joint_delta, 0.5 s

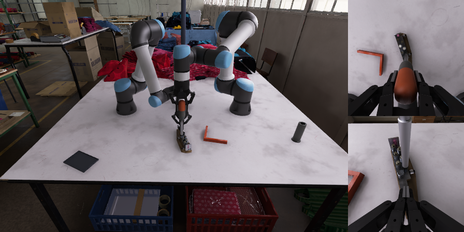R joints 55 26 134 188 125 -133, 348 -10 51, 69 0 -73, -1 -100 0, 0. L joints 37 9 98 108 91 35, 416 -10 227, 2 1 -100, -4 -100 -1, 35. Camera 1267 -17 686, -85 -3 -52, -3 100 -1

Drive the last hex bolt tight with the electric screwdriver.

R498506500503496499500 L501504506509502501491
